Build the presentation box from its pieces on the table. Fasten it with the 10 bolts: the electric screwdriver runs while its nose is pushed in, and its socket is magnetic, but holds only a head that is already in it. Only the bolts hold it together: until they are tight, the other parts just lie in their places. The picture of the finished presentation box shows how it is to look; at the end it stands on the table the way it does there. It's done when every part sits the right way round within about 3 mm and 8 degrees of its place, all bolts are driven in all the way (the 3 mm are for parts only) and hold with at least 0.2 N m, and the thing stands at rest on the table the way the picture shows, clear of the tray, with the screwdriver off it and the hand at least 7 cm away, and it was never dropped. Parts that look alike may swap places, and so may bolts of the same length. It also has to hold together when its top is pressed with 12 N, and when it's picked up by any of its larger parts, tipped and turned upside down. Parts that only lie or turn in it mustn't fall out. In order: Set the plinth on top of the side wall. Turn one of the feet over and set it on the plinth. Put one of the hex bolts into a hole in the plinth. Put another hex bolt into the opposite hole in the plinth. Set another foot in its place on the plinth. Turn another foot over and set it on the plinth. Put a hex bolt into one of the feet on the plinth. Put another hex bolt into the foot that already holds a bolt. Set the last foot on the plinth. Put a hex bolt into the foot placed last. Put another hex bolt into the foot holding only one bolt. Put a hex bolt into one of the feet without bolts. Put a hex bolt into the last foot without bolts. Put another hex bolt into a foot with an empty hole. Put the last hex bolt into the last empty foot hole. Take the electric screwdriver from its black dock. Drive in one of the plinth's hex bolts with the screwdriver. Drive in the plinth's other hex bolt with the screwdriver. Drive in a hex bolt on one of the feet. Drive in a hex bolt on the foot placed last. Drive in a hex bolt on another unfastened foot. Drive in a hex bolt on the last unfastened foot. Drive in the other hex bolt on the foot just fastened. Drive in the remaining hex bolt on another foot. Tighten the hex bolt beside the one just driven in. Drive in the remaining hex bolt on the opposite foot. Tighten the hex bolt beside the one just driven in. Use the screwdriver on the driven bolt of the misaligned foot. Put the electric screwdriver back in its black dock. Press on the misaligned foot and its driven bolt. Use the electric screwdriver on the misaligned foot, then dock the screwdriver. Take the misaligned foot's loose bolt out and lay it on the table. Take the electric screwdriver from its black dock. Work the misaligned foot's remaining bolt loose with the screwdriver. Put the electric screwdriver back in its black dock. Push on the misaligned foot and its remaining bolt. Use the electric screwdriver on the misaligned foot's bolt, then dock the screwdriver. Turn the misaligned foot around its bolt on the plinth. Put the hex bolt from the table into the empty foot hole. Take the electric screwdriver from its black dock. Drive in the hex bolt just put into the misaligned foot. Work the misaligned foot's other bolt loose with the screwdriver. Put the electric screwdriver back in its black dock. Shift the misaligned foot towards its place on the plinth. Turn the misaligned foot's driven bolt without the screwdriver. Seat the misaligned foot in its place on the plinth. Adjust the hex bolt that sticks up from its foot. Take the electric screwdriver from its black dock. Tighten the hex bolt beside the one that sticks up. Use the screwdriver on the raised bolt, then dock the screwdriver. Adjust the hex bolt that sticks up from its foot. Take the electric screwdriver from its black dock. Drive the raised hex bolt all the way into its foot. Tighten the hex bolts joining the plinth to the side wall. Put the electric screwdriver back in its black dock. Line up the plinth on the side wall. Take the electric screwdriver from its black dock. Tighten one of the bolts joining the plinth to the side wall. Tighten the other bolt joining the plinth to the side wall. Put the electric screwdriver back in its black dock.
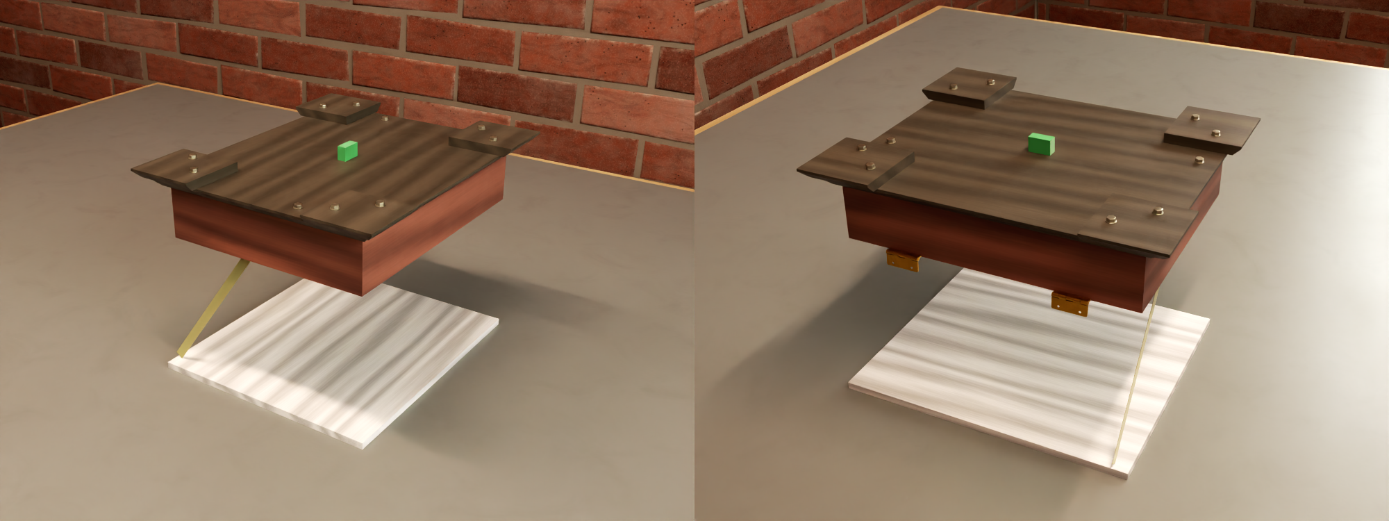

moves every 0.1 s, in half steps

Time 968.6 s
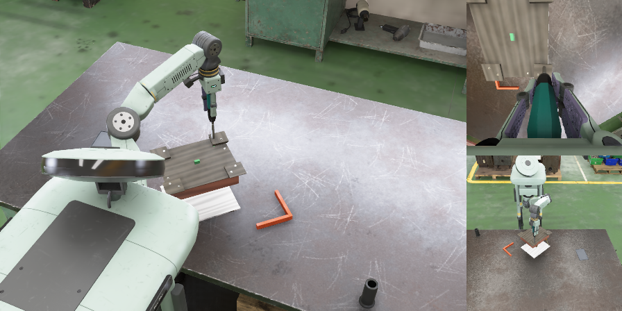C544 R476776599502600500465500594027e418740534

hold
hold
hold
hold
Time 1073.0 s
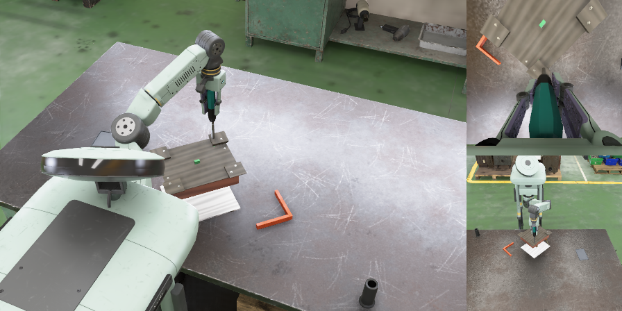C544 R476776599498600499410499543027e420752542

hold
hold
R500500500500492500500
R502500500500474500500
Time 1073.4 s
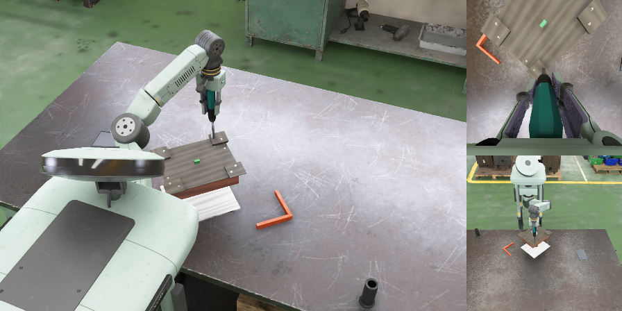C544 R476776599498600499408499539027e420752542

R502500500500458500500
R502500500500450500500
R500500500500450500500e497490494
R498500500500452498500
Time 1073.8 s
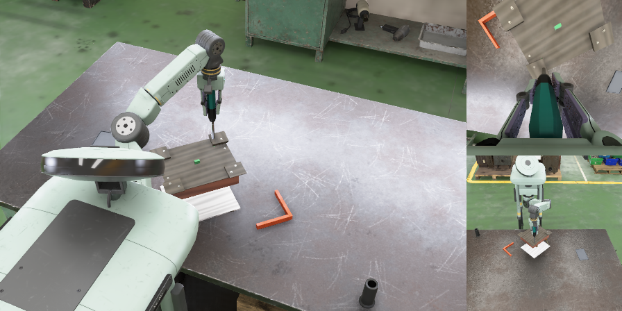C544 R477776599498600498400498506027e420751541

R498500500500452500500
R498500500500452500500
R500500502500452500500
R500500502500452500500
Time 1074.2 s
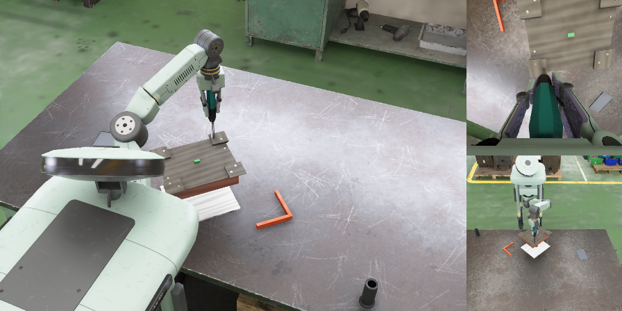C544 R476776599499600498403499476027e420750540

R500500502500452500500
R502500502500452502500
R500500500500452500500
R500500500502450500500
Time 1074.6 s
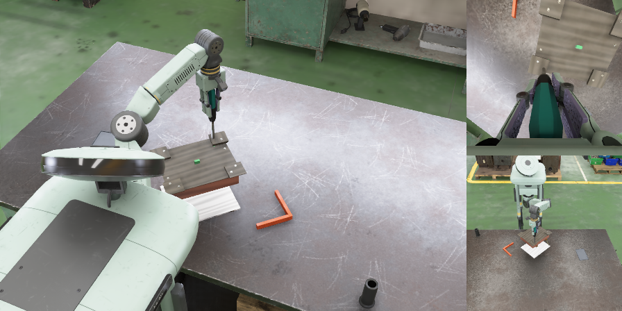C544 R477776599500600497420498440027e420749540

R500500500502460500500
R500500500500478500500
hold
hold
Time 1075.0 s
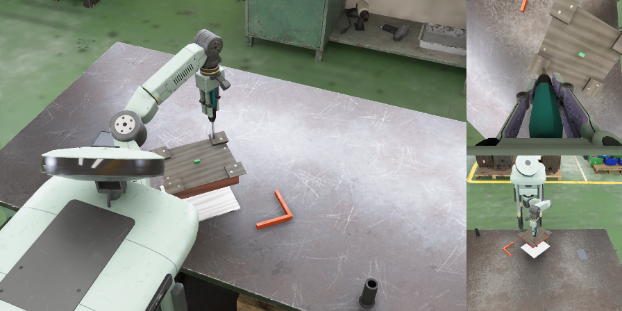C544 R477776599501600497429498430027e420748540

hold
R500500500500494500500
R500498500500458500500
R500498500500418500500
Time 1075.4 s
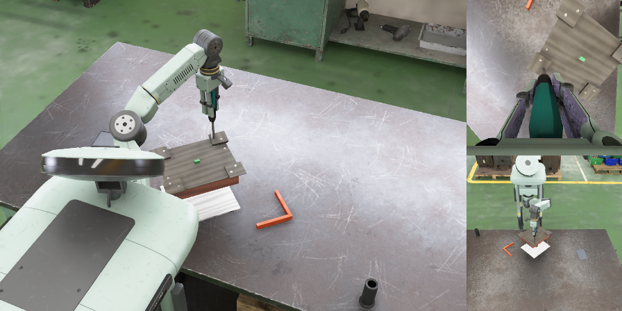C544 R477776599501600497444498417027e420748539

R500498500500396500500
R500498500500392502500
R500498500500390502500
R500498500500390500500
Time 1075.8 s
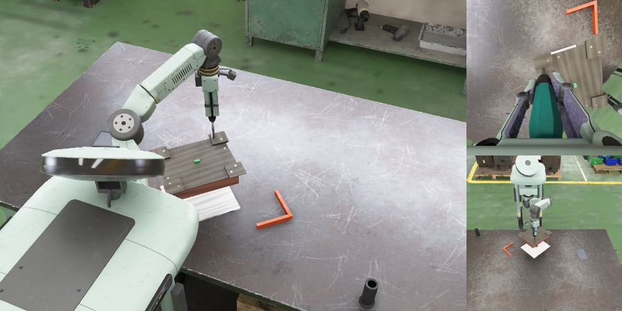C544 R477776599502600499517498401027e419745538

R498498500500388500500
R498498500500388500500e497492492
R500498498500392502500
R500498498500390502500e498500498
